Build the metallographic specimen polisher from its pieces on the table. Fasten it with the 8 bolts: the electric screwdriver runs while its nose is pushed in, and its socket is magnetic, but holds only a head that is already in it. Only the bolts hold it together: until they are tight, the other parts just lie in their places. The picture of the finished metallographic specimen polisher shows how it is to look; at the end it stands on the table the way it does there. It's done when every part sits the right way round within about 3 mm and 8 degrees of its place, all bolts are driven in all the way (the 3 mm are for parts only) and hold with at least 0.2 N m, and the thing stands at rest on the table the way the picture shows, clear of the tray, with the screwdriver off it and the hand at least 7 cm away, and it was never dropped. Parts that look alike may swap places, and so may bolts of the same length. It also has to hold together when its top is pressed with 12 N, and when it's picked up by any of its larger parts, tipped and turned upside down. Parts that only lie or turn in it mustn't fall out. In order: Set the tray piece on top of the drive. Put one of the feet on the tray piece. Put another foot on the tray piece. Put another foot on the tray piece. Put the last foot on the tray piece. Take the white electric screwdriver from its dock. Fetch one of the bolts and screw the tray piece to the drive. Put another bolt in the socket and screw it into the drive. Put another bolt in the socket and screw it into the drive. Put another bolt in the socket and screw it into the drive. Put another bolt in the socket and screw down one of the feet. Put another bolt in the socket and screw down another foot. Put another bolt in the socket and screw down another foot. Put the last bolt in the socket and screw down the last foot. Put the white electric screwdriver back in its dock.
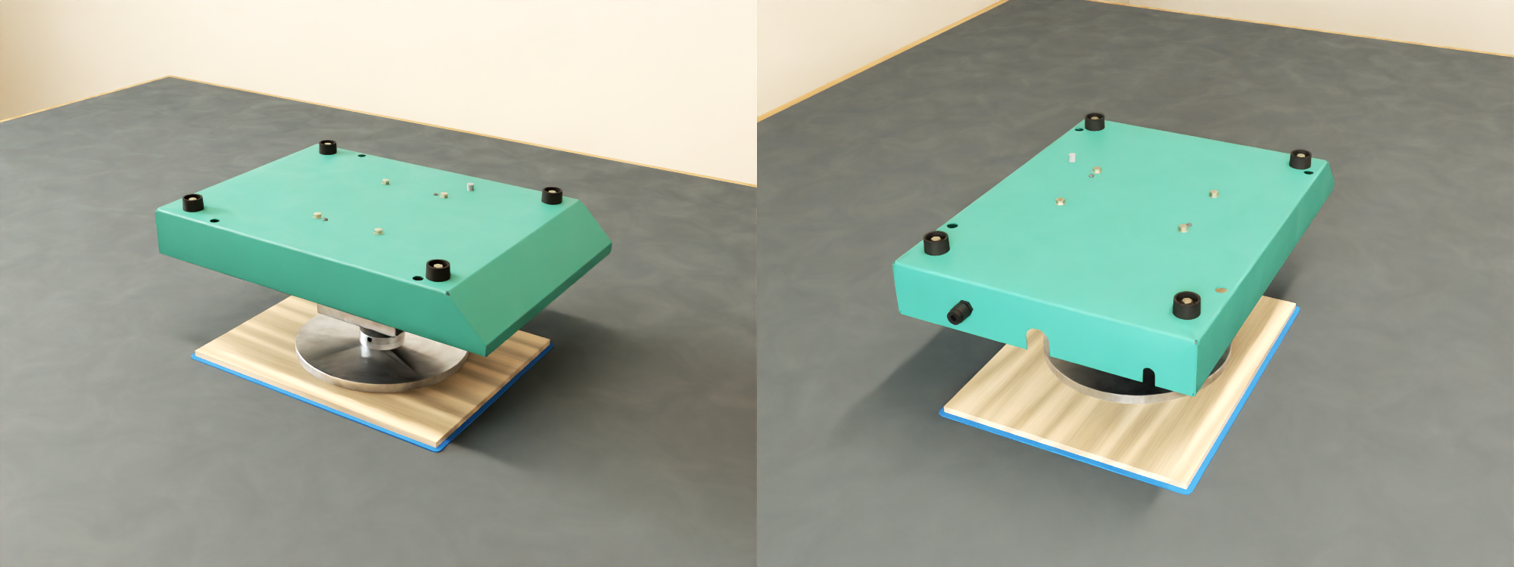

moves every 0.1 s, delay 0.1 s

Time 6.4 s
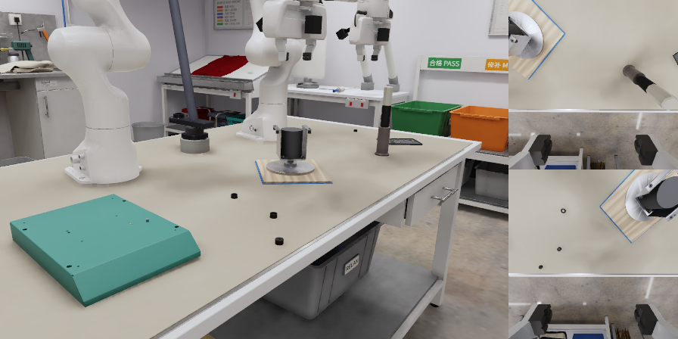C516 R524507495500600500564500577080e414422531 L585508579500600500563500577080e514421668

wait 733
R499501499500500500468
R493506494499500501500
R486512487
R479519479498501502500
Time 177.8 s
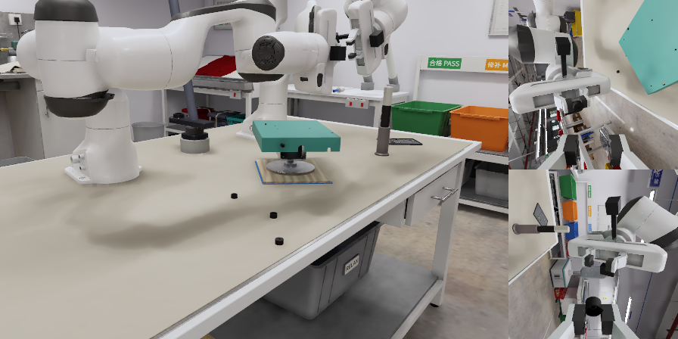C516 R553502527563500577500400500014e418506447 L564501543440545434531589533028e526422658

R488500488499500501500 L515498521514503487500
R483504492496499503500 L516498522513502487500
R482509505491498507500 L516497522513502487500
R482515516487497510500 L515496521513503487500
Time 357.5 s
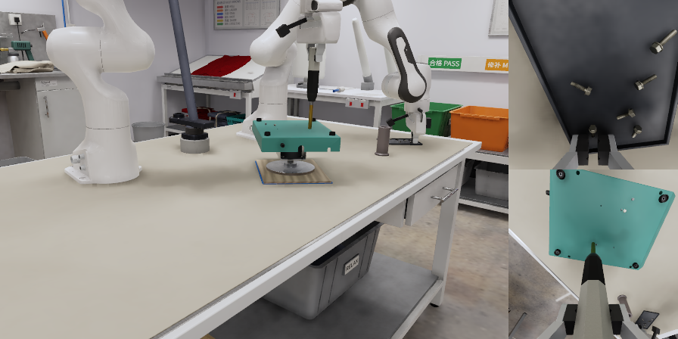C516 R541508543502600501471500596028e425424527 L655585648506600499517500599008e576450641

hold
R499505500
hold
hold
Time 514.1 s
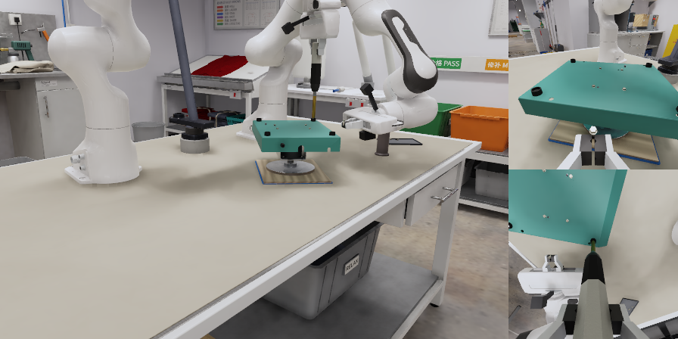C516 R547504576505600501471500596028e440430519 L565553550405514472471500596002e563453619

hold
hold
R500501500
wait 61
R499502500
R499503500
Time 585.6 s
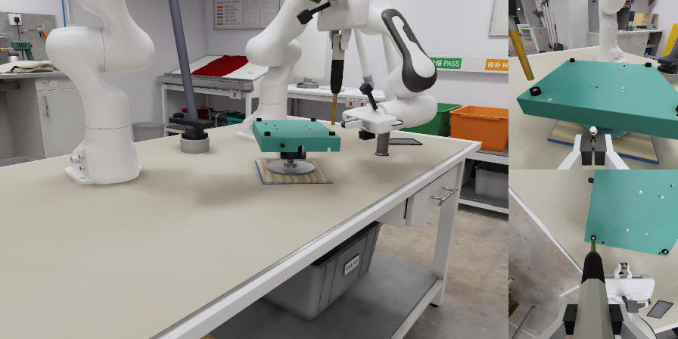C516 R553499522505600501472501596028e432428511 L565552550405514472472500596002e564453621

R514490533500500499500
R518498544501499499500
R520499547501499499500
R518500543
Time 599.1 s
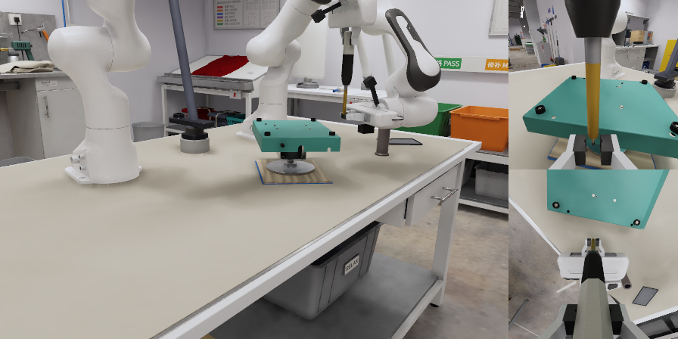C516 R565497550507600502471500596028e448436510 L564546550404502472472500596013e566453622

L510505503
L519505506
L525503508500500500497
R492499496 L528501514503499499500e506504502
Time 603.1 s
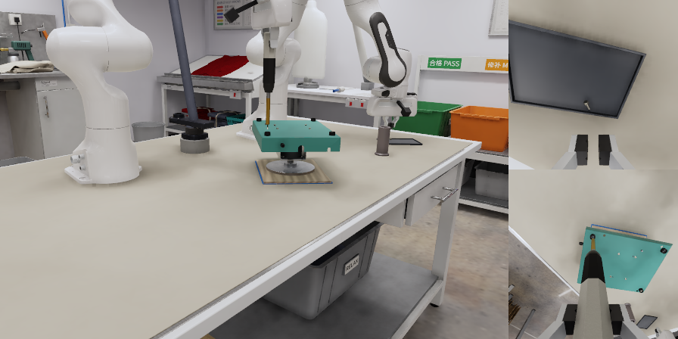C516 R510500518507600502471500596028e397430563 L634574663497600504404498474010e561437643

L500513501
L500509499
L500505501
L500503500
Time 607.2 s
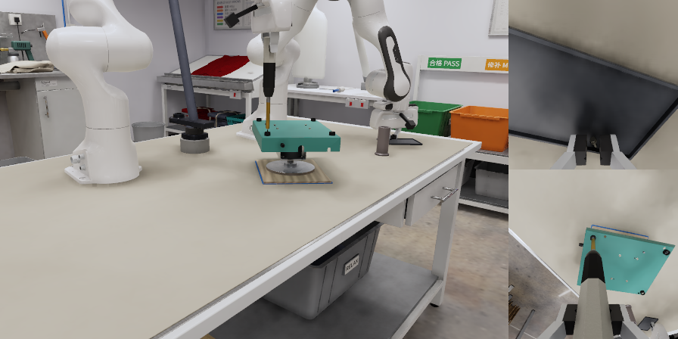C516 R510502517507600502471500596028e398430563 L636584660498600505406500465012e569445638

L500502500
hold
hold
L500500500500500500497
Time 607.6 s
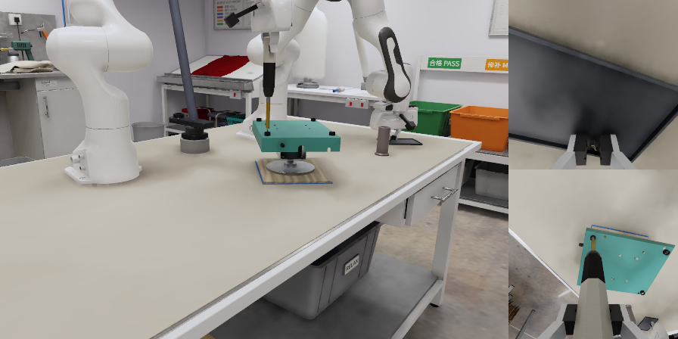C516 R510502517507600502471500596028e398430563 L636585660498600505407500464012e569446638

hold
L500500500500500500507
hold
hold
L500500500500500500497
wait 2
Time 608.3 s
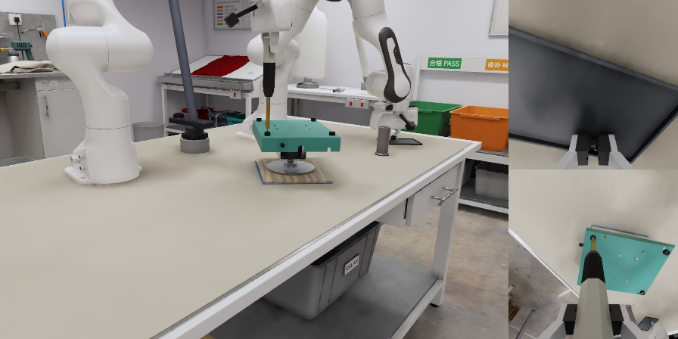C516 R510502517507600502471500596028e398430563 L636585660498600505407500464009e569446638

hold
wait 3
L500500499
L500499495
L500499491
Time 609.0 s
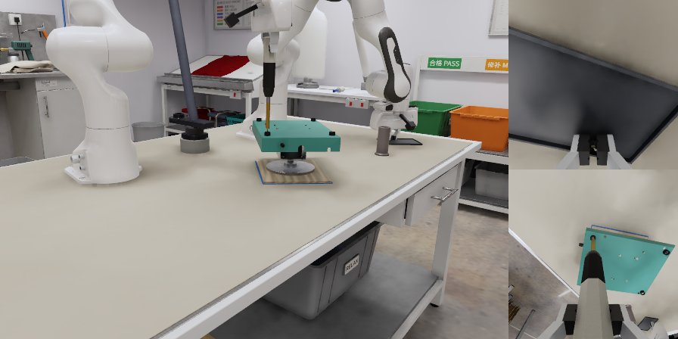C516 R510502517507600502471500596028e398430563 L636585660498600505407500464006e569446638

L500499489
L500500491500500500505
L500500495
L500500498
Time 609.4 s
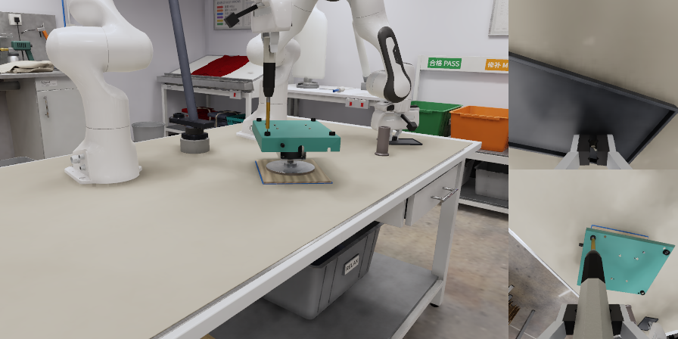C516 R510502517507600502471500596028e398430563 L636585656498600505407500464011e568445636

hold
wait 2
L500499500
L500494501
L499489502500498500500
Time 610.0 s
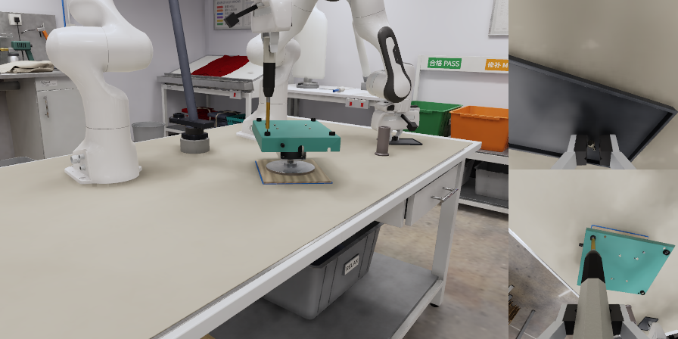C516 R510502517507600502471500596028e398430563 L636585655498600505407500464011e568445636

L498488506500495500500
L495492509500494500497
L496495508500495500507
L498497504500496500500
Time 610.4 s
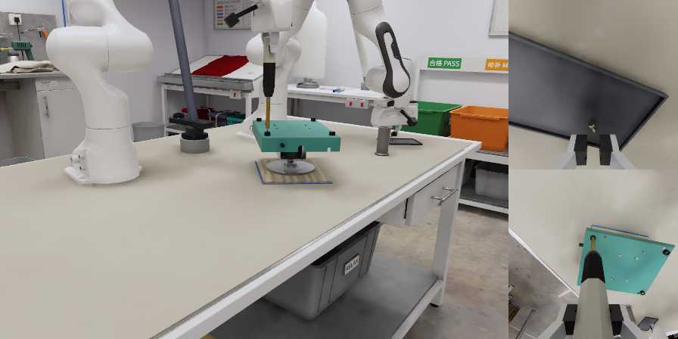C516 R510502517507600502471500596028e398430563 L635581658498600505409500459011e565442637

L499498503
hold
L500499501500499500500
hold
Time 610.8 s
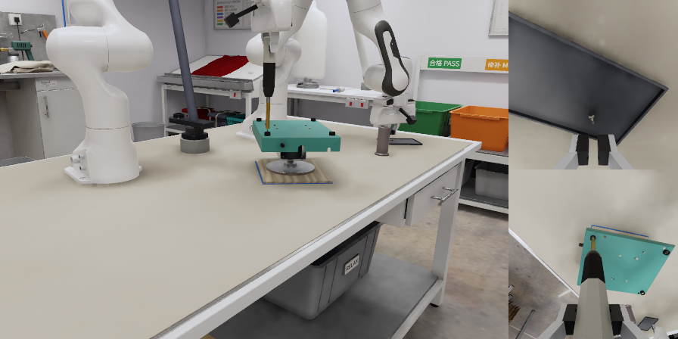C516 R510502517507600502471500596028e398430563 L635580659498600505410500456008e565442638

hold
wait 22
L500501501500499500500
R500500500 L500502501500497500500
R500502500 L500503501500495500500
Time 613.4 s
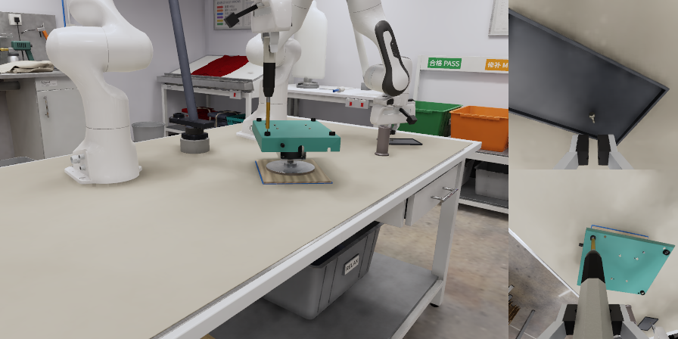C516 R510502517507600502471500596028e398430563 L635580659498600505411500455008e565442638

R500502500 L500504500500493500500
R500501500 L500504500500493500500
R500500501 L500504500500494500500
L500505501500495500500
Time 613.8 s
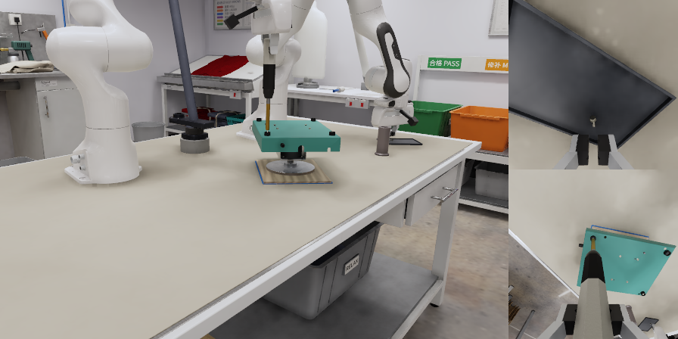C516 R510503517507600502471500596028e398430563 L635581659497600505416500446008e566443637

L499507501500496500500
R500499500 L499507501500497500500
L500505500
L500504500
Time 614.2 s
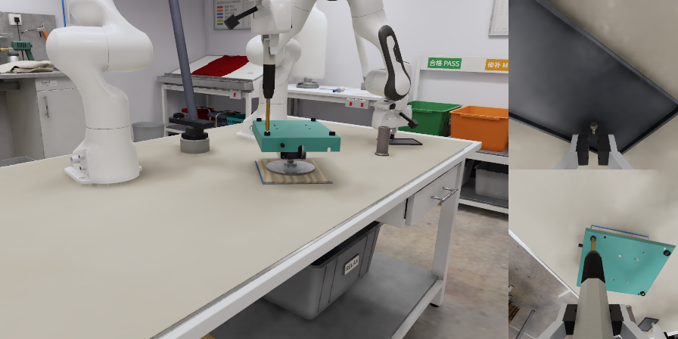C516 R510504517507600502471500596028e398430563 L634584660497600505419500441008e567445636

L499503499
hold
hold
hold
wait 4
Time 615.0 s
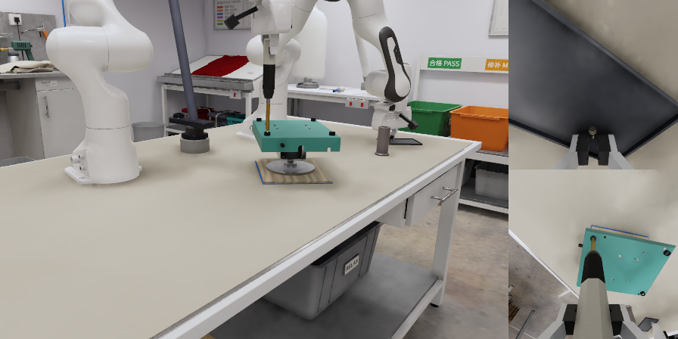C516 R510504517507600502471500596028e398430563 L634585659497600504419500441008e568445636

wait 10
L500500500500500500497
R500500500
hold
R500501500
hold
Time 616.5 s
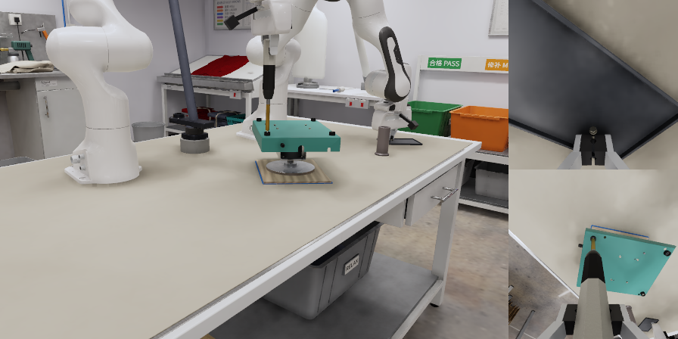C516 R510504517507600502471500596028e398430563 L634585659497600504419500441003e568445636

hold
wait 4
L500496500500501500500
L499486499
L497479495499504501500
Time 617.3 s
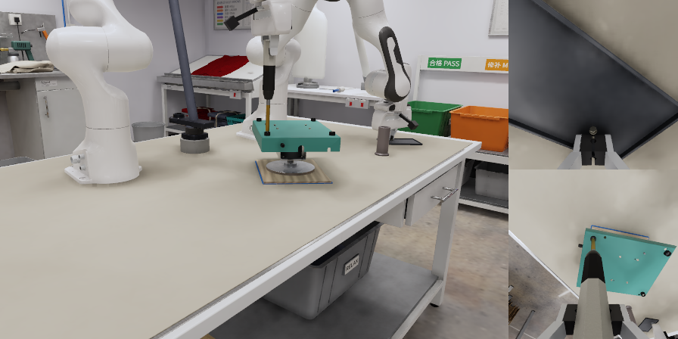C516 R510504517507600502471500596028e398430563 L634585660497600505419500442003e568445636

L493480489497510504500
L490486485497514507500
L490487482496516507500
L490487481496517507500
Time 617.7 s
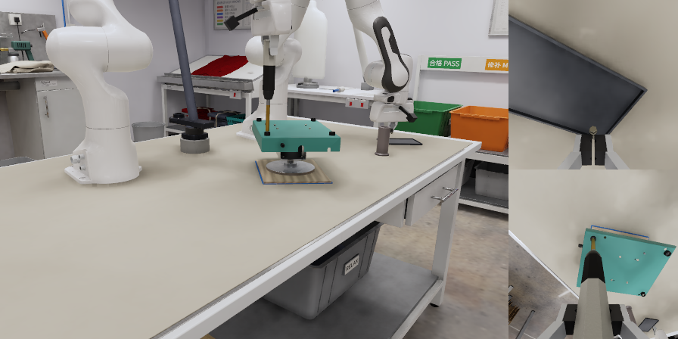C516 R510504517507600502471500596028e398430563 L632577656492600502412494452003e562439639

L490487482496517507500
L489488482495517507500
L489488482494517507500
L490488481494516506500
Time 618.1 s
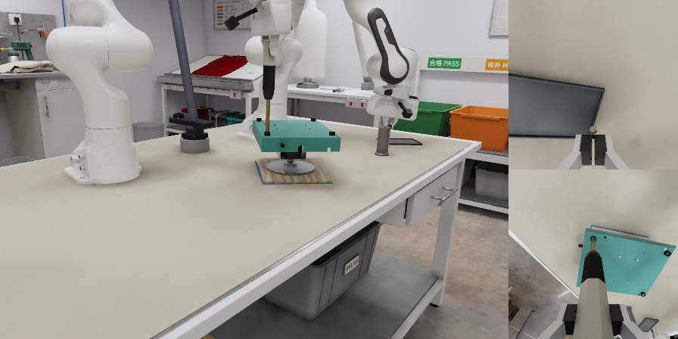C516 R510504517507600502471500596028e398430563 L627572648483598499404483477003e557435642

L489490480494516506500
L489490480493516507500
L488491480493516507500
L488491480493516507500
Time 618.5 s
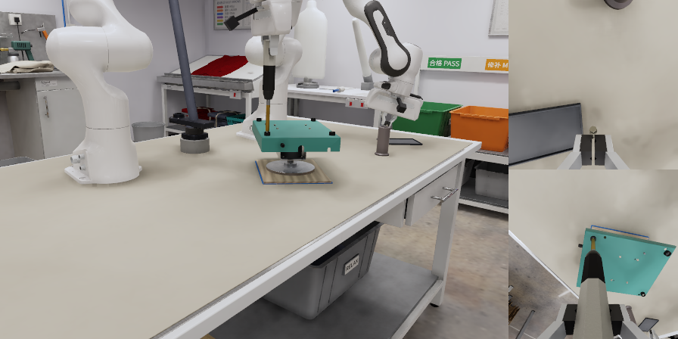C516 R510504517507600502471500596028e398430563 L623567640473596495404473503003e554433644

L488491479492516506500
L489491479491515506500
L488491479491515507500
L487492478491515507500
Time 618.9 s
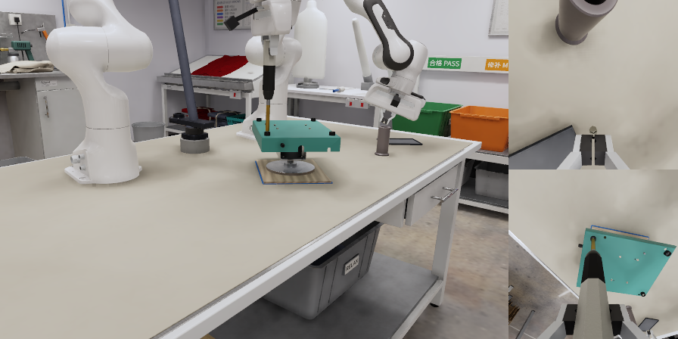C516 R510504517507600502471500596028e398430563 L618564632464593493409467525003e552432645

L487492477490514507500
L487492477489514507500
L487492477489513507500
L487492475489513507500
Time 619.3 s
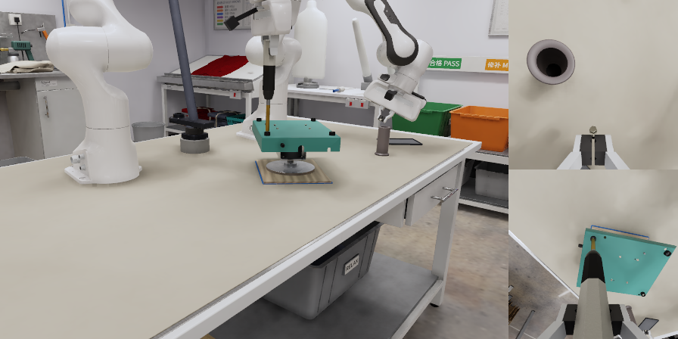C516 R510504517507600502471500596028e398430563 L612560621452587489423464552003e552432645

L486493475489513507500
L485493474488512508500
L483493473487511508500
L483493472487511508500
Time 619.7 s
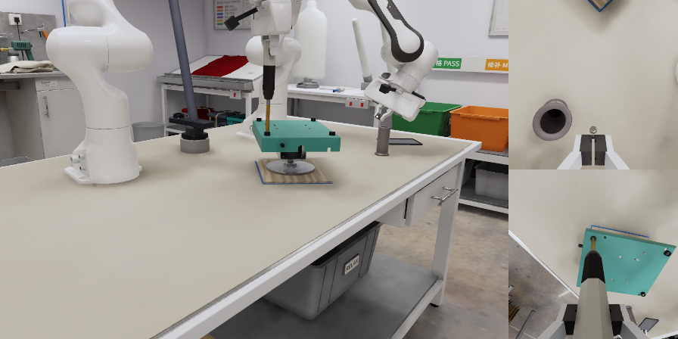C516 R510504517507600502471500596028e398430563 L606557611441579485438468572003e553433643

L482492470487510509500
L482493468487509510500
L481494466486508510500
L480495465486507511500
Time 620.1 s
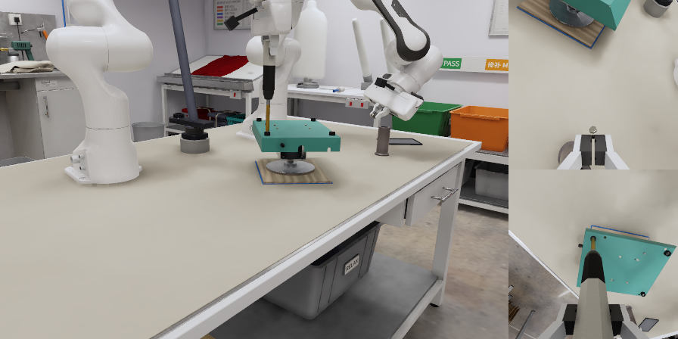C516 R510504517507600502471500596028e398430563 L599554598429568481454476586003e555435640

L479495463486506512500
L477496460487505513500e510514482
L476498457487504514500
L475500456488503515500
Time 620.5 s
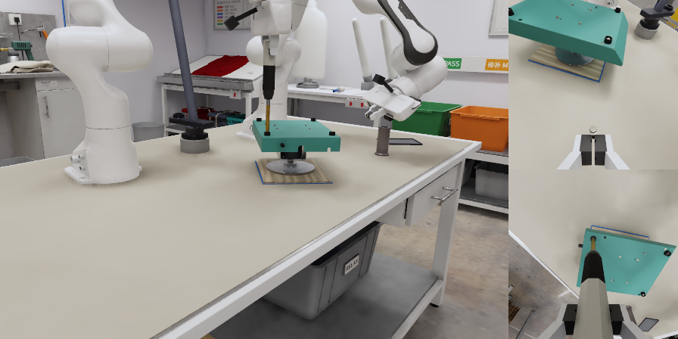C516 R510504517507600502471500596028e398430563 L590551582417551477466488593003e559440634

L475502455489501516500
L474504455490500516500
L474508457491500515500
L475508463493500513500
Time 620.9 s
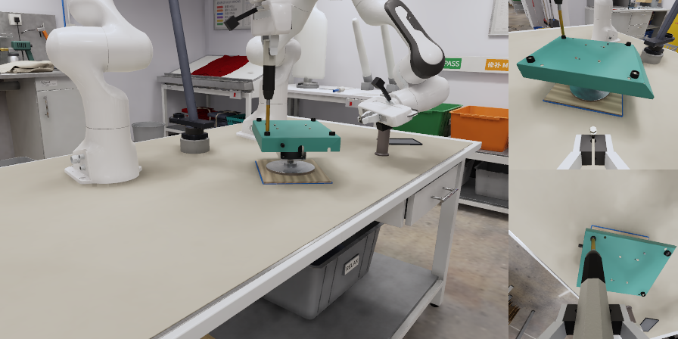C516 R510504517507600502471500596028e398430563 L579552563408529473471497596003e564449626

L476504473496500509500
L479499483498499504500
L483497492
L488498497
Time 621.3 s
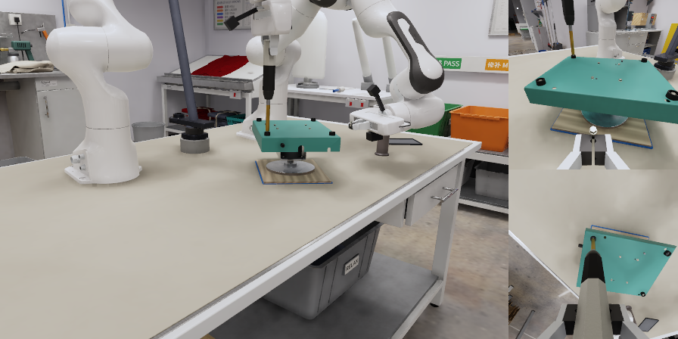C516 R510504517507600502471500596028e398430563 L570554552405514473472500596003e567455621

L493499499
L495499499
L497499499
hold
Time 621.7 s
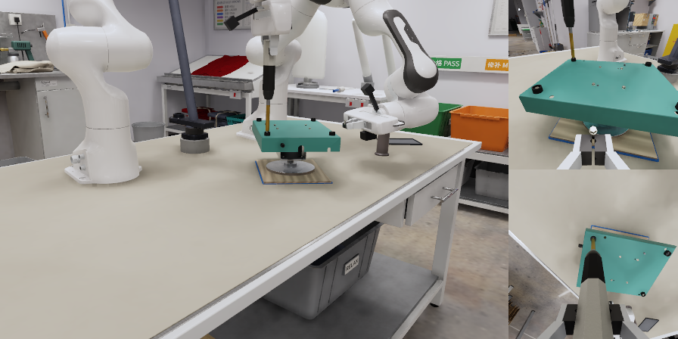C516 R510504517507600502471500596028e398430563 L566553550405514472471500596003e565453621

L499500500
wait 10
R500500500
R500501499
hold
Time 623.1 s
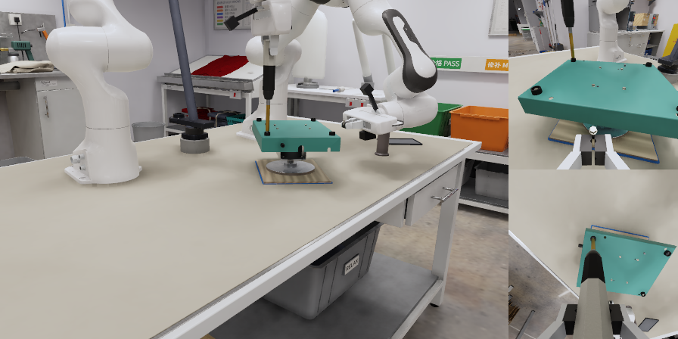C516 R510504517507600502471500596028e398430563 L565553550405514472471500596002e565453621

R500500500
hold
hold
R500501500
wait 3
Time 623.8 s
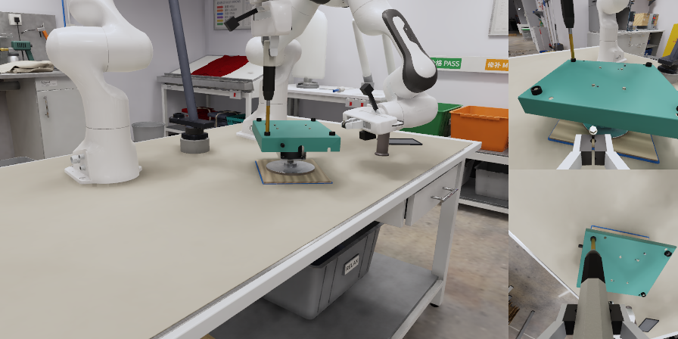C516 R510505517507600502471500596028e398429562 L565553550405514472471500596002e565453621

hold
hold
hold
hold
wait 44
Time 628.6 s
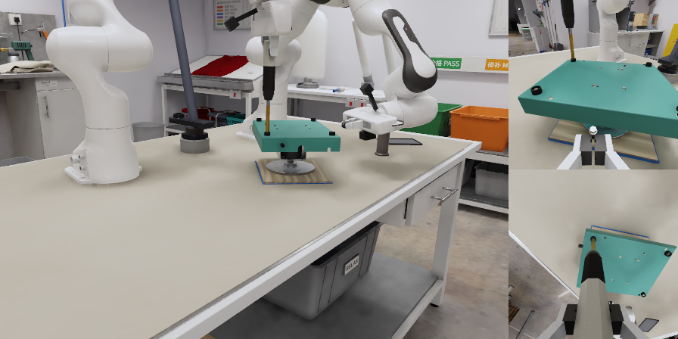C516 R510505517507600502471500596028e398429562 L565553550405514472471500596002e565453621

hold
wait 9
R499502500
R499503500
R499503500
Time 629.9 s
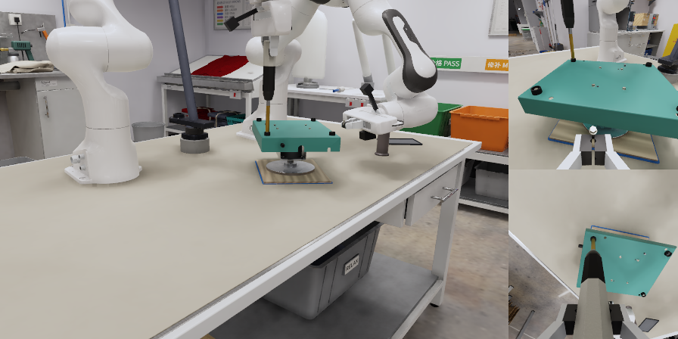C516 R510505517507600502471500596028e398429562 L565553550405514472471500596002e565453621

R499504500
R499504500
R499504500
R500504500
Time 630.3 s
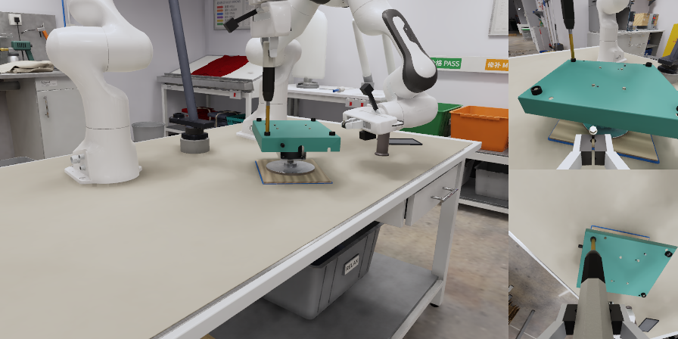C516 R510505517507600502471500596028e398430563 L565553550405514472471500596002e565453621

hold
hold
hold
hold
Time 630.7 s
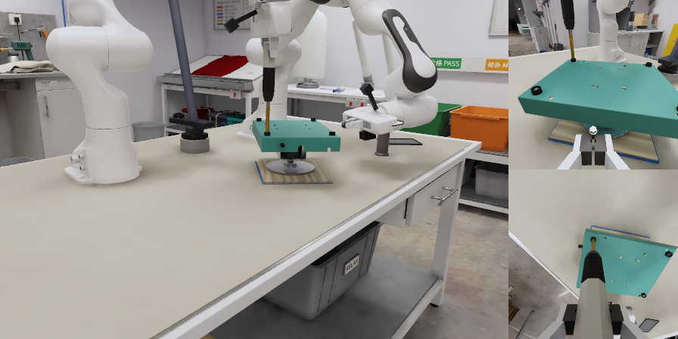C516 R510505517507600502471500596028e398429562 L565553550405514472471500596002e565453621

R499503500
R498503500
hold
R499504499
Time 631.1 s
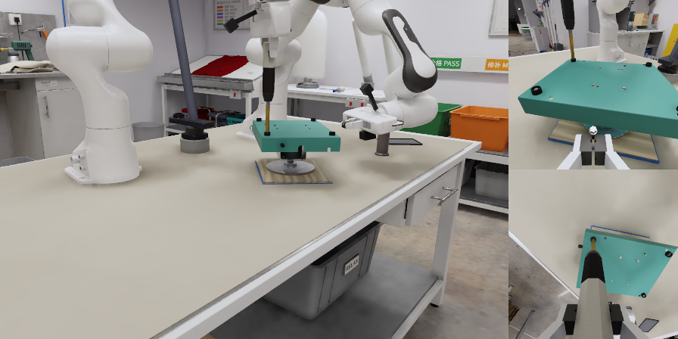C516 R510505517507600502471500596028e398430562 L565553550405514472471500596002e565453621

hold
R499504500
hold
hold
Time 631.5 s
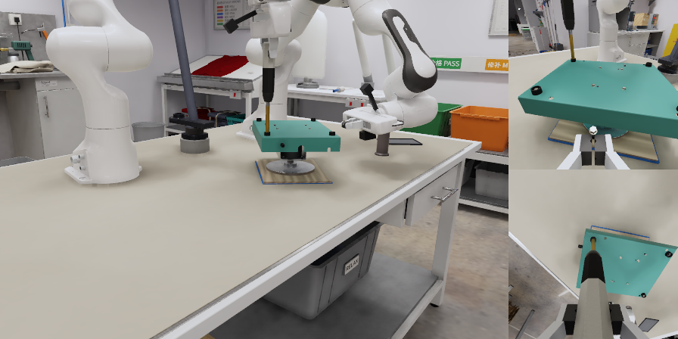C516 R510506517508600502471500596028e398429562 L565553550405514472471500596002e565453621

R500504500
hold
hold
R499504500
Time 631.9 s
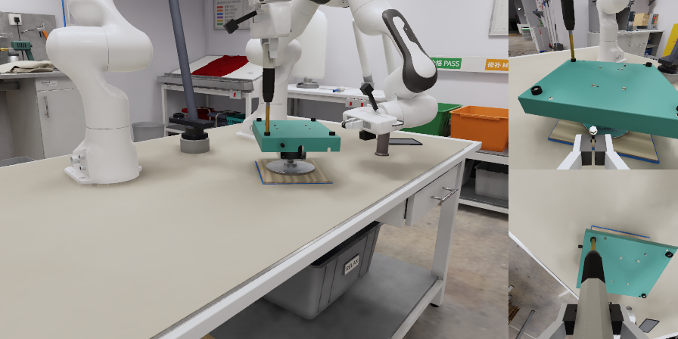C516 R510506517507600502471500596028e398429562 L565553550405514472471500596002e565453621

hold
hold
hold
hold
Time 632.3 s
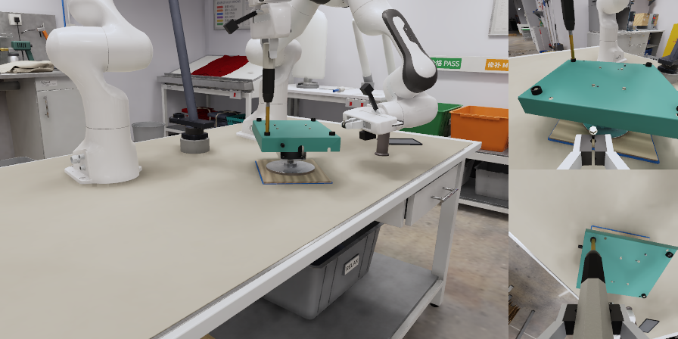C516 R510506517507600502471500596028e398429562 L565553550405514472471500596002e565453621

hold
hold
hold
R499504500
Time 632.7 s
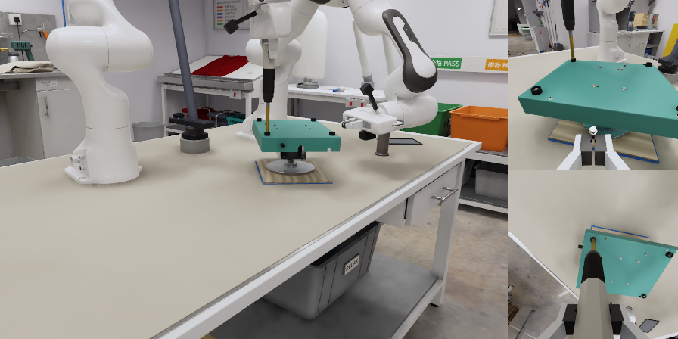C516 R510506517507600502471500596028e398429562 L565553550405514472471500596002e565453621

hold
hold
hold
hold
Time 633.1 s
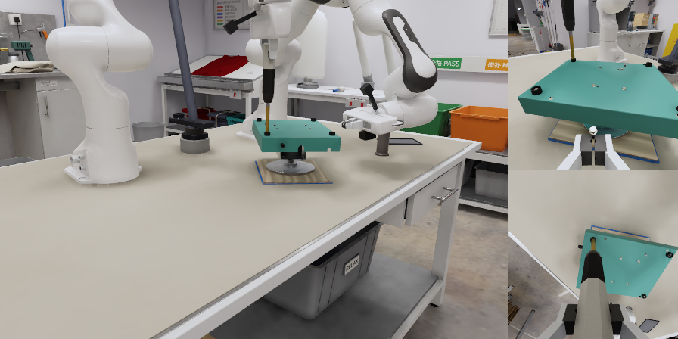C516 R510506517508600502471500596028e398429562 L565553550405514472471500596002e565453621

hold
hold
hold
R500504500
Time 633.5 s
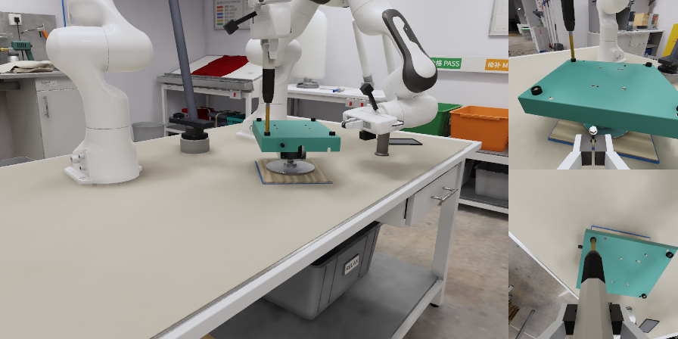C516 R510506517508600502471500596028e398429562 L565553550405514472471500596002e565453621

hold
hold
hold
R499504499
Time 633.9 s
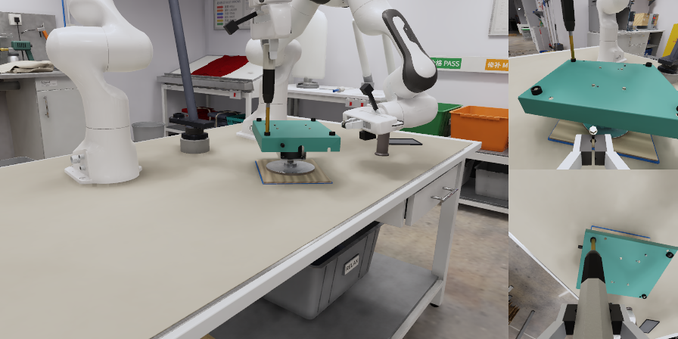C516 R510506518507600502471500596028e398429562 L565553550405514472471500596002e565453621

hold
hold
hold
hold
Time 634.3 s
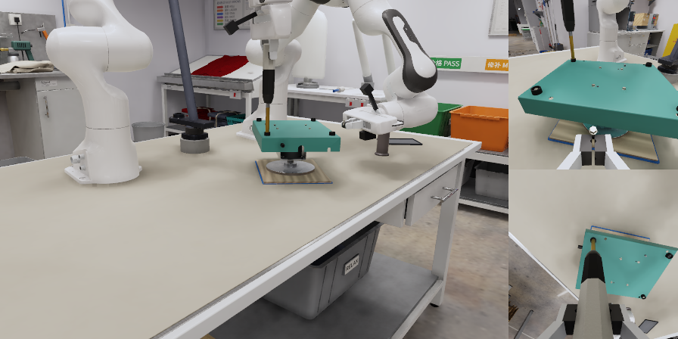C516 R510507517507600502470500596028e398429562 L565553550405514472471500596002e565453621

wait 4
R499504500
hold
hold
hold
